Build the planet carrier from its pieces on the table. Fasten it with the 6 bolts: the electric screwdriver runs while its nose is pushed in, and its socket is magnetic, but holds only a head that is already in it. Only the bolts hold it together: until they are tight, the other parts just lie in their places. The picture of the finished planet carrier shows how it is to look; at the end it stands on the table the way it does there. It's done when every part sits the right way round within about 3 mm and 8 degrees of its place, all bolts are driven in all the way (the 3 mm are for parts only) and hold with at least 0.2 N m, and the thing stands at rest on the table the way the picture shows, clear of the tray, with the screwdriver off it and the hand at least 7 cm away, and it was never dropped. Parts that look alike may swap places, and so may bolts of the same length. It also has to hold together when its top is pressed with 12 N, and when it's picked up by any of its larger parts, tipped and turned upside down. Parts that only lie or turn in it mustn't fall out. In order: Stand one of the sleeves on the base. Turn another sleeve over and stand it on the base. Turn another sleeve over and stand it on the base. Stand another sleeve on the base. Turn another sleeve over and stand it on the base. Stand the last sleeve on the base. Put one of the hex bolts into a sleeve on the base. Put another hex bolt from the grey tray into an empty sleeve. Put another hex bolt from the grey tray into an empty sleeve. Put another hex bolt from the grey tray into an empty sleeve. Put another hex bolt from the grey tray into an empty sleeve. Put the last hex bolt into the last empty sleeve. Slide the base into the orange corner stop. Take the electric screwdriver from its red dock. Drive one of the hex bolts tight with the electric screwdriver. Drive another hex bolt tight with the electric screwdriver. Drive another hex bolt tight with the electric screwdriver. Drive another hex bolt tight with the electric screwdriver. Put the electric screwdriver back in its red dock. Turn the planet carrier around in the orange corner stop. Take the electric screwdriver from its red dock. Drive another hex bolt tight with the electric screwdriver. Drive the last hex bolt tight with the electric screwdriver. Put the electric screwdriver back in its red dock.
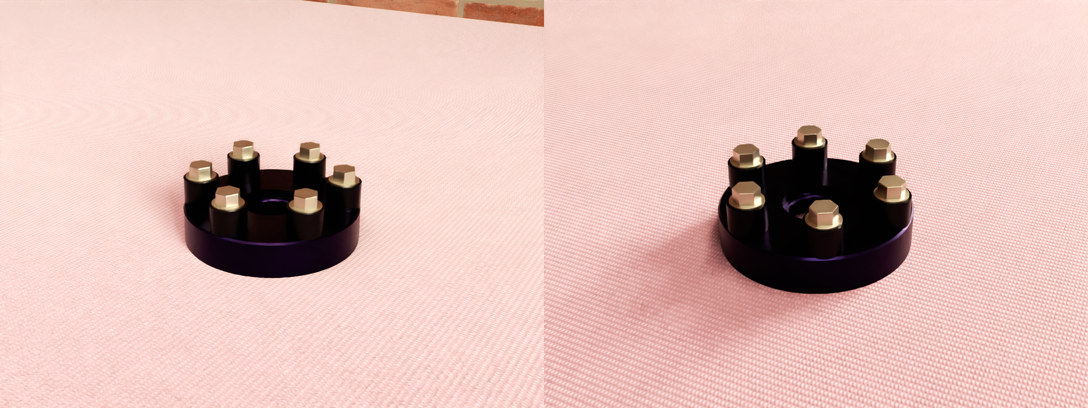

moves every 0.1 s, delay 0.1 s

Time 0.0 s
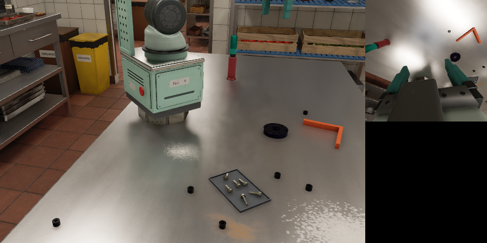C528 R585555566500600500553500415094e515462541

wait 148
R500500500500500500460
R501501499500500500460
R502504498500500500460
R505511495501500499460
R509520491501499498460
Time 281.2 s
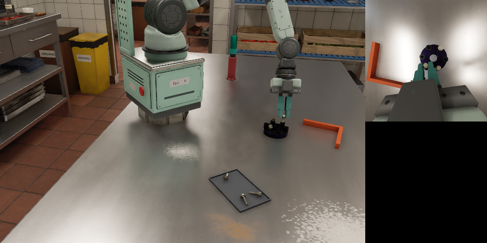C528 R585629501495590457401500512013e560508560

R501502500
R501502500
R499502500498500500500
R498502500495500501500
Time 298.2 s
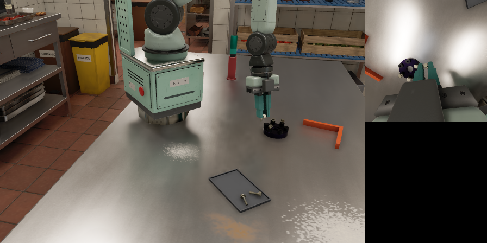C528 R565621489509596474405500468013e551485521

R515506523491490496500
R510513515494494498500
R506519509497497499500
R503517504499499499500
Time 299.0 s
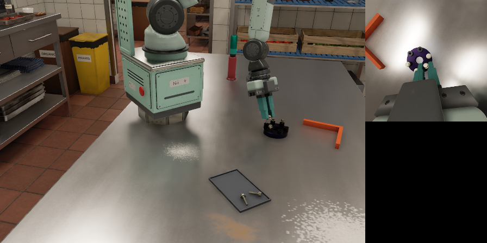C528 R572628499520590462411500455013e559496540

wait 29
R501502501
R501504501
R501503501
R501502500499500500500
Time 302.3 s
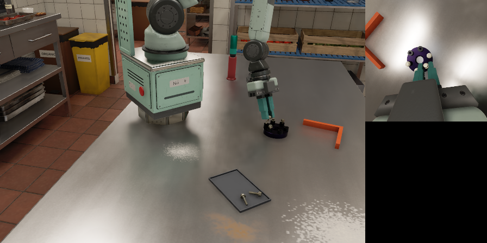C528 R572629499520590462411501455013e559497540

R500502500497500499500
R499502499495500498500
R499501500492500496500
R500501502488500494500
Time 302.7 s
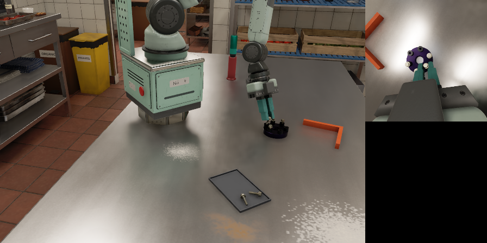C528 R572630499521588458411500455013e560499543

R499501503486500493500
R498500503486500493500
R498499502487500493500
R499500502490500495500
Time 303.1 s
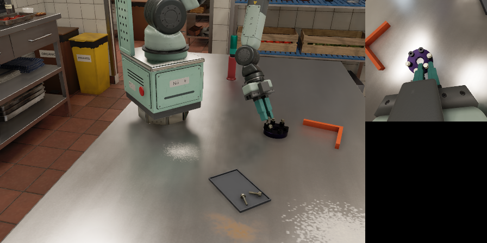C528 R571630500530576442411500455013e560511564

R500501501494500498500
R500501501
hold
hold
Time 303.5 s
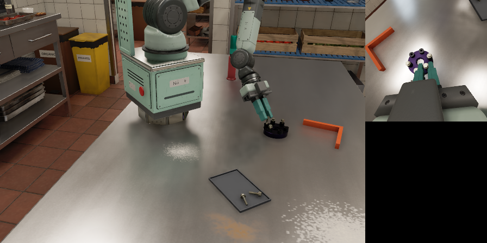C528 R571631501532570436411500455013e559514569

hold
hold
Re499502502
hold
R500502500
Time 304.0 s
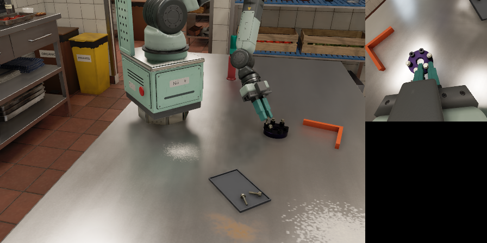C528 R571631501532570436411500455013e559514569

R500504499
R500506499
R500506500
R500506500
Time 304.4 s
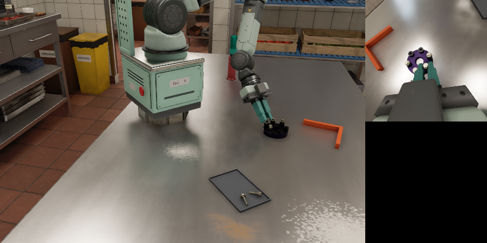C528 R571633501532570436411500455013e560516569

R499505500
R499503500
R500500500
hold
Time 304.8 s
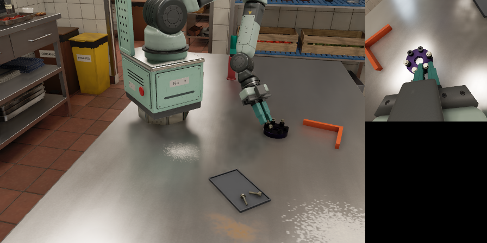C528 R571634501532570436411500455013e560518569

hold
hold
hold
hold
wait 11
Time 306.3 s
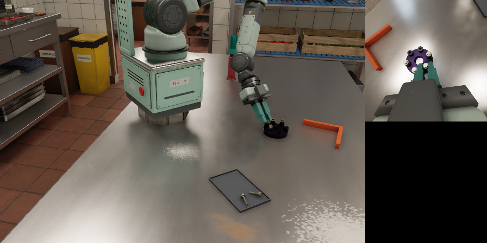C528 R571634501532570436411500455013e560518569

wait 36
R499500501
R499500501500500499514
R499500501500500500508
hold
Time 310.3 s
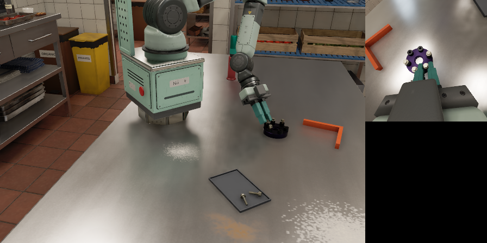C528 R571634501532570436411500455027e560518569

hold
R500498499
R500492499
R500485499
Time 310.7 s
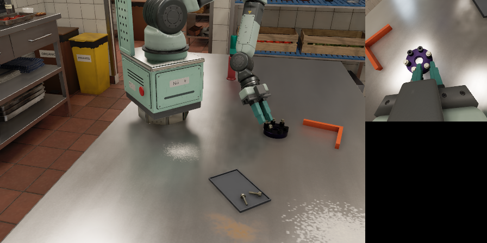C528 R571632501532570436411500455021e560516569

R501476500
R500472498501499500500
R498480493504498501500
R496493486506497503500
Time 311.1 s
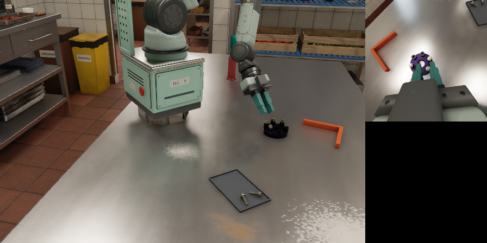C528 R571623500533571437411500454021e556508568

R494500478510496506500
R492501473513494508500
R491502470515493509500
R490502468515493509500
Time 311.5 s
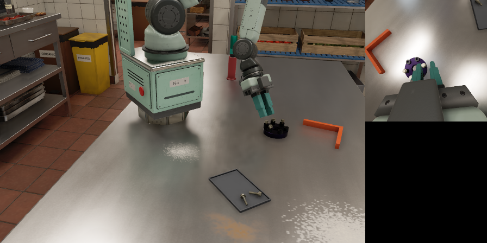C528 R568623489528584454415500447021e559496538

R490502467515493510500
R490502465515492510500
R488502463514491510500
R486502458513491510500
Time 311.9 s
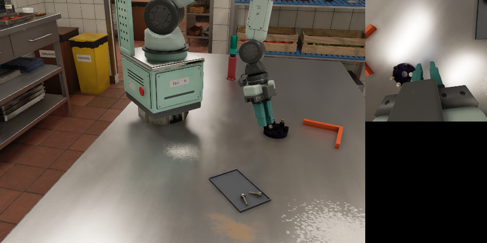C528 R563624475519595475422500438021e550489505

R485502452512490510500
R485502449511489510500
R484502446510488510500
R484502446508488509500
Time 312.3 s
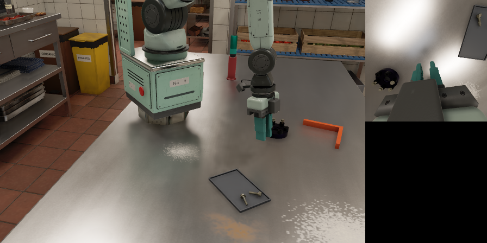C528 R557625453507600493433500426021e530490474

R482502444506489507500
R482502445505489505500
R482503445502488503500
R484505449500489501500
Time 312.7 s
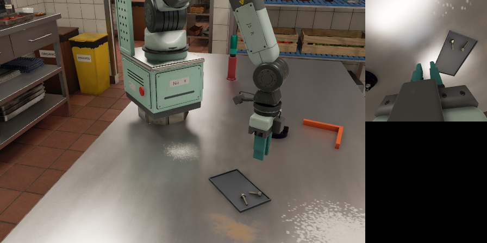C528 R551626433500600501445500417021e517497459

R486508454500490500500
R488512463500492499500
R492519477499495499500
R497521489
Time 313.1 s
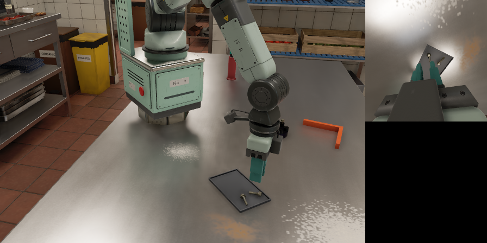C528 R545630415500600501457500410021e508507450

R500516496499499500500
R500509499
hold
hold
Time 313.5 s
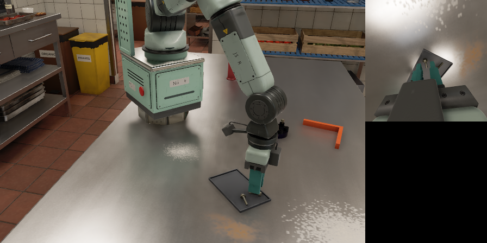C528 R545636413500600500458500409021e508512447

hold
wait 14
R500501500
R501503500
R502505500
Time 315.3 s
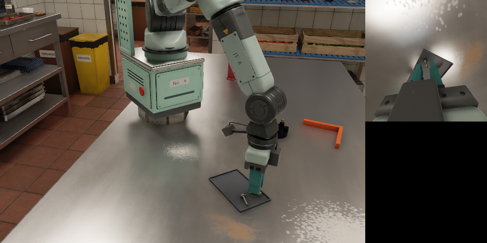C528 R545636413500600500458500409021e509513447

R502505500500501500500
R501505500
R500506500
R500506500
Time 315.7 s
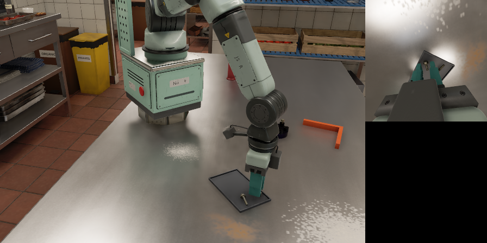C528 R545638413500600500457500410021e509514447

R500505500
R500504500
R500503500
R500500500
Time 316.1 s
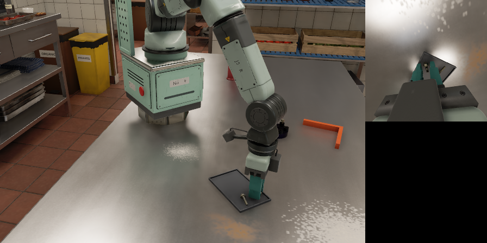C528 R545640413500600500457500410021e510516446

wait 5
R500500500500500500479
hold
hold
hold
hold
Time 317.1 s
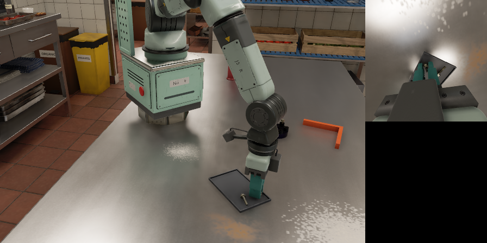C528 R545640413500600500457500410013e510516446

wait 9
R500496500
R500491500
R500485500
R501481502500499500500
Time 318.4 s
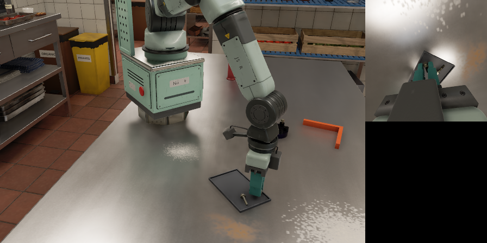C528 R545637413500600500457500410013e509513447

R503485509500497500500
R504494519501495500500
R507501532500491500500
R511502544500488500500
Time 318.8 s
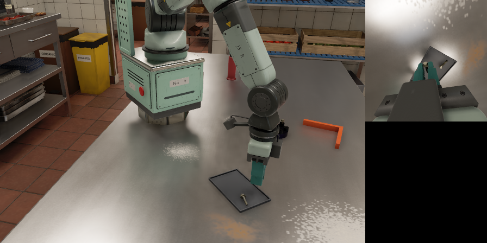C528 R547633421500600500465500406013e511507450

R513502550500487500500
R513503553501486500500
R512503549501487500500
R510504541500489500500
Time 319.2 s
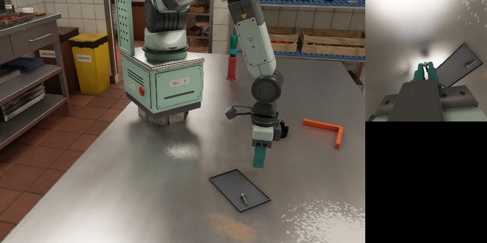C528 R552634440500600500481500402013e519503456

R507508528500492500500
R504511515
R502512506
R500512502500499500500
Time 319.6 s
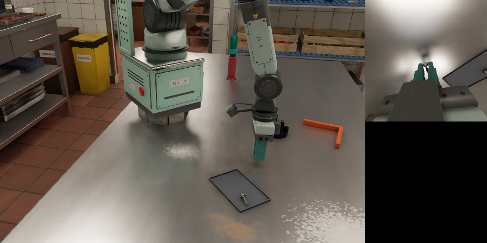C528 R555638450500600500490500400013e528503462

R500508500
R500505500500500500514
R500502499500500500508
hold
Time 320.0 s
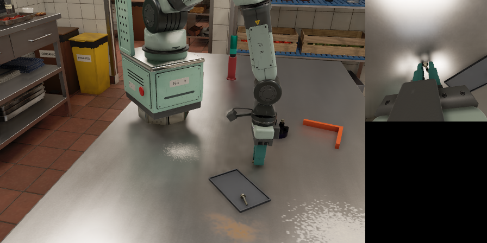C528 R554641450500600500491500400027e530505461

hold
hold
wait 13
R501498500
R501496500
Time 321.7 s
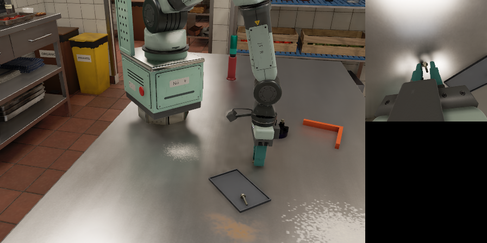C528 R554641450500600500491500400021e530505461

R500493500
R499490500500500501500
R500491500500500503500
R501495500500500506500
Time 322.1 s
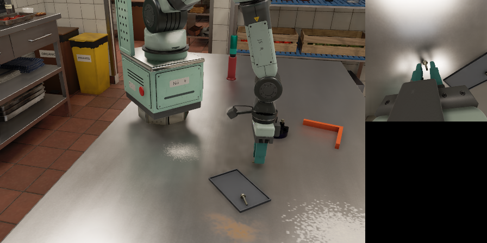C528 R555638450500600500491500400021e528503462

R501499500501500511500e507507500
R501500500502500516500
R501499500502500519500
R501498501502500520500
